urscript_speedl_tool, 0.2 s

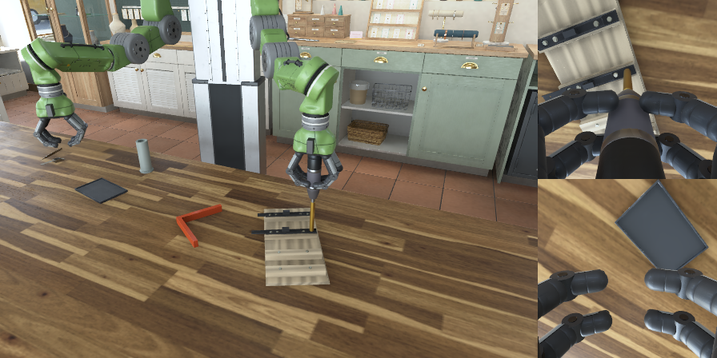R -602 419 1048, -1 100 0, 98 1 20, 26, tips 18 -21 131, 18 21 131, -18 21 130, -18 -21 130. L 100 435 808, 1 100 0, 95 -1 -32, 14, tips 19 16 129, 18 -14 130, -18 -10 128, -18 11 129. Base. Camera 589, -1 46 89, 100 1 0

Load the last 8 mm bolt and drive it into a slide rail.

speedl(in_tool([0.000, 0.000, 0.000, 0.00, 0.00, 0.00]), a=5) # right
rq_move(202) # right
set_thumb([0.000, 0.000, 0.000]) # right
set_index([0.000, 0.000, 0.000]) # right
set_middle([0.000, 0.000, 0.000]) # right
set_ring([0.000, 0.000, 0.000]) # right
speedl(in_tool([0.004, -0.001, 0.007, 0.00, 0.00, 0.00]), a=5) # left
rq_move(255) # left
set_thumb([0.000, 0.000, 0.000]) # left
set_index([0.000, 0.000, 0.000]) # left
set_middle([0.000, 0.000, 0.000]) # left
set_ring([0.000, 0.000, 0.000]) # left
set_base([0.000, 0.000, 0.00])
